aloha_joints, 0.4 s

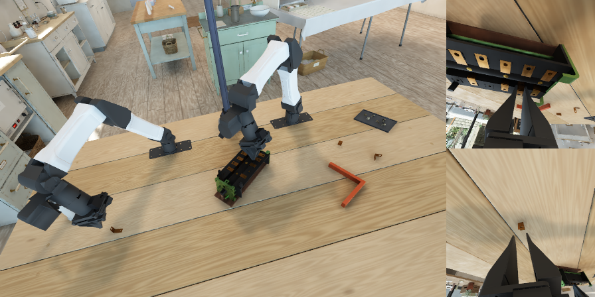R joints -35 35 70 82 73 -113, 402 -531 65, 8 30 -95, -97 23 -1, 22. L joints 55 20 89 71 117 94, 298 25 82, 37 27 -89, -62 79 -1, 13. Camera 820 -148 682, -70 9 -70, 23 97 -11
[0.965, 0.355, 1.556, 1.248, 2.047, 1.638, 0.18, -0.619, 0.614, 1.223, 1.423, 1.277, -1.980, 0.30]

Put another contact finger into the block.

[0.965, 0.355, 1.562, 1.243, 2.047, 1.638, 0.16, -0.619, 0.614, 1.223, 1.423, 1.277, -1.980, 0.30]
